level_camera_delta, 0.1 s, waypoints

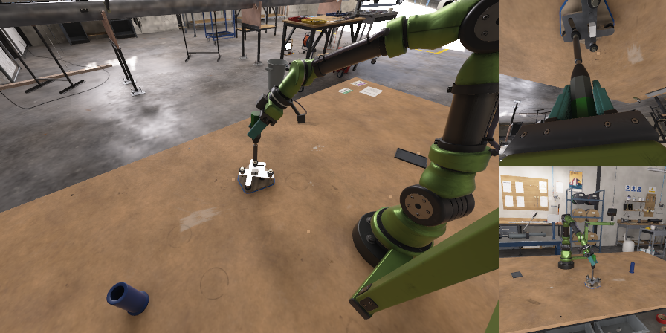R 11 351 526, -56 83 6, -10 0 -99, 38. Camera 550, 0 70 71, 100 0 0

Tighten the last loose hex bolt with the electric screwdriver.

R500499500501500500494
